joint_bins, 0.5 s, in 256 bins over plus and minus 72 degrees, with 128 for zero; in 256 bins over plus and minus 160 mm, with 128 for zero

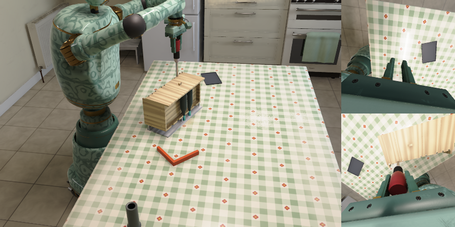R joints 125 10 -98 84 -100 109 61, 479 2 1085, 0 1 -100, -40 -92 0, 36. L joints 93 79 -68 121 143 -130 -6, 397 375 1013, 0 0 -100, 100 -9 0, 20. Torso joints 274. Base. Camera 793 -1544 1723, -19 82 -54, 98 20 -4

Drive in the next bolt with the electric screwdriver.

129 128 127 129 130 126 129 61 128 128 128 128 127 128 128 46 129 128 128 128
